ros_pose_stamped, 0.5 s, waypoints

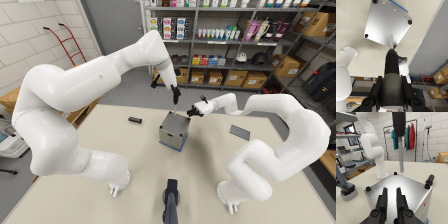R 442 -88 1017, -49 87 -7, 87 48 -11, 16. L 419 19 1210, 6 -42 -91, 99 14 0, 34. Camera -81 9 1568, 68 8 -73, 11 -99 0
right_pose: {position: {x: 0.4424, y: -0.0885, z: 1.0168}, orientation: {x: -0.406, y: -0.609, z: -0.310, w: 0.606}}
right_gripper: {position: 0.0160}
left_pose: {position: {x: 0.4187, y: 0.0192, z: 1.2103}, orientation: {x: 0.641, y: 0.737, z: -0.141, w: 0.165}}
left_gripper: {position: 0.0337}

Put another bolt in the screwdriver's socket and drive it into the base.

right_pose: {position: {x: 0.4744, y: -0.1691, z: 1.0065}, orientation: {x: -0.663, y: -0.466, z: -0.082, w: 0.580}}
right_gripper: {position: 0.0090}
left_pose: {position: {x: 0.4643, y: 0.0679, z: 1.1784}, orientation: {x: 0.641, y: 0.737, z: -0.141, w: 0.164}}
left_gripper: {position: 0.0198}
